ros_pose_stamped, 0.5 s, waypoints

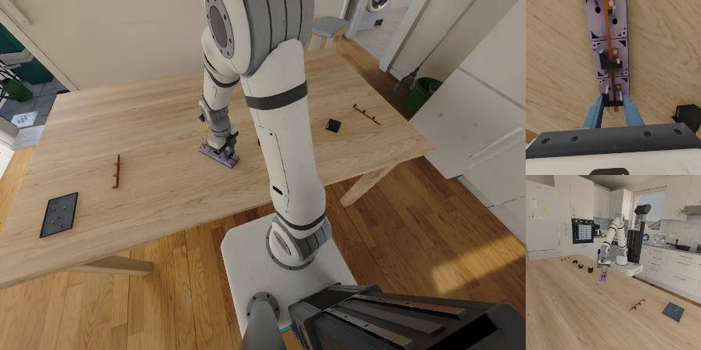R 452 99 813, -5 -3 -100, 61 -79 -1, 33. Base. Camera -13 126 1397, 48 -18 -86, -35 -94 0
pose: {position: {x: 0.4517, y: 0.0986, z: 0.8134}, orientation: {x: 0.946, y: 0.323, z: -0.028, w: 0.004}}
gripper: {position: 0.0325}
base: {forward: 0.0000, left: 0.0000, turn_left: 0.000}

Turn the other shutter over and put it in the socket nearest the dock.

pose: {position: {x: 0.4523, y: 0.0986, z: 0.8060}, orientation: {x: 0.946, y: 0.323, z: -0.027, w: 0.004}}
gripper: {position: 0.0292}
base: {forward: 0.0002, left: 0.0000, turn_left: 0.000}
